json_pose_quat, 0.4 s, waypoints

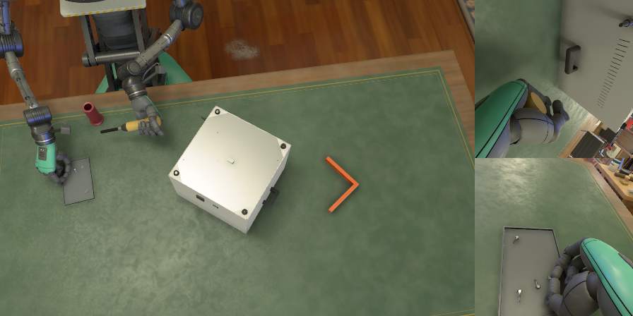R 575 -176 0, 13 28 -95, 91 -42 0, 0, tips 18 41 105, 19 54 107, 7 44 64, -10 43 57, -22 41 52. L 548 128 132, 99 -1 17, -16 -36 92, 0, tips 36 -63 103, 20 -36 70, 5 -34 70, -9 -33 63, -22 -32 60. Base. Camera 1095 311 1296, -36 5 -93, 14 99 0
{"right": {"position": [0.575, -0.176, 0.000], "rotation": [0.084, -0.831, -0.533, -0.132], "gripper": 0.000, "thumb": [0.018, 0.041, 0.105], "index": [0.019, 0.054, 0.107], "middle": [0.007, 0.044, 0.064], "ring": [-0.010, 0.043, 0.057], "little": [-0.022, 0.041, 0.052]}, "left": {"position": [0.548, 0.128, 0.132], "rotation": [0.435, 0.536, 0.360, 0.627], "gripper": 0.000, "thumb": [0.036, -0.063, 0.103], "index": [0.020, -0.036, 0.070], "middle": [0.005, -0.034, 0.070], "ring": [-0.009, -0.033, 0.063], "little": [-0.022, -0.032, 0.060]}, "base": [0.000, 0.000, 0.000]}

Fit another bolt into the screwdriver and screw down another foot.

{"right": {"position": [0.576, -0.177, 0.012], "rotation": [0.081, -0.832, -0.533, -0.130], "thumb": [0.018, 0.042, 0.104], "index": [0.019, 0.052, 0.107], "middle": [0.007, 0.044, 0.065], "ring": [-0.010, 0.043, 0.058], "little": [-0.021, 0.041, 0.052]}, "left": {"position": [0.548, 0.127, 0.132], "rotation": [0.435, 0.537, 0.362, 0.625], "thumb": [0.035, -0.065, 0.102], "index": [0.021, -0.044, 0.057], "middle": [0.005, -0.044, 0.061], "ring": [-0.010, -0.042, 0.055], "little": [-0.022, -0.042, 0.049]}}
